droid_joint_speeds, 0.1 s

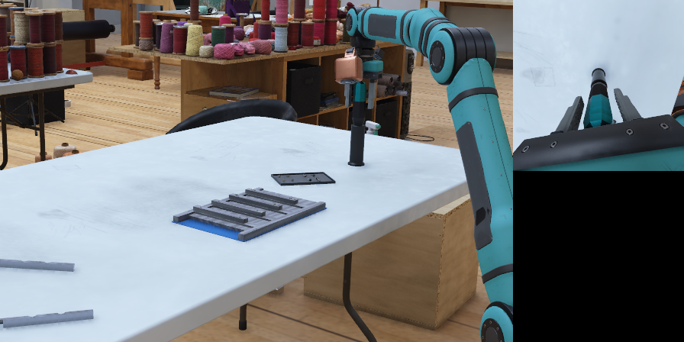R joints 41 29 63 0 88 -137, 732 -573 175, -1 1 -100, -99 -11 1, 56. Base. Camera -323 1526 572, 54 -81 -25, -83 -56 2

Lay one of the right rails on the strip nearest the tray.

[0.00, 0.02, -0.17, 0.00, 0.15, 0.00, 0.50, 0.000, 0.000, 0.00]
